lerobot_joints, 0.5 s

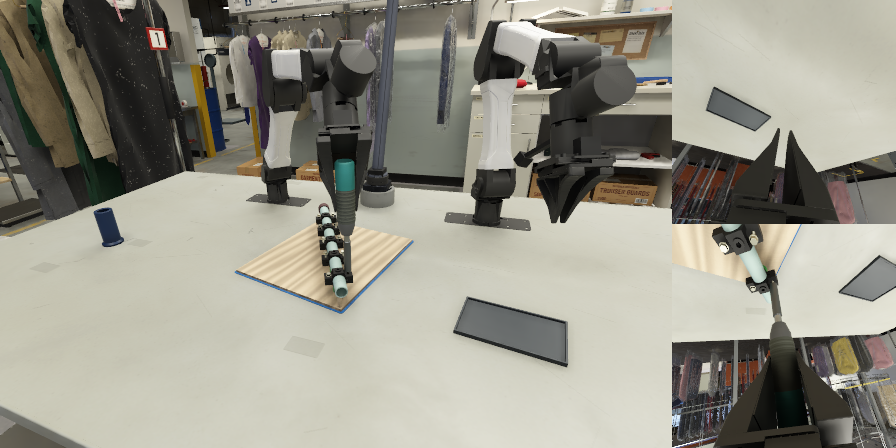R joints 47 34 58 45 107 17, 460 74 172, 66 28 -70, -40 92 0, 31. L joints -22 -14 116 53 88 -4, 313 402 128, 40 13 -91, -31 95 0, 12. Camera 971 268 381, -84 -35 -41, -37 93 -4
{"right_j1.pos": 47.0, "right_j2.pos": 33.6, "right_j3.pos": 58.3, "right_j4.pos": 45.0, "right_j5.pos": 106.7, "right_j6.pos": 16.9, "right_grip.pos": 41, "left_j1.pos": -22.4, "left_j2.pos": -13.8, "left_j3.pos": 116.1, "left_j4.pos": 52.7, "left_j5.pos": 88.4, "left_j6.pos": -3.8, "left_grip.pos": 16}

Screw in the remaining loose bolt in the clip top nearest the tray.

{"right_j1.pos": 47.0, "right_j2.pos": 33.6, "right_j3.pos": 58.3, "right_j4.pos": 45.0, "right_j5.pos": 106.7, "right_j6.pos": 16.9, "right_grip.pos": 28, "left_j1.pos": -22.4, "left_j2.pos": -13.8, "left_j3.pos": 116.1, "left_j4.pos": 52.7, "left_j5.pos": 88.4, "left_j6.pos": -3.8, "left_grip.pos": 17}
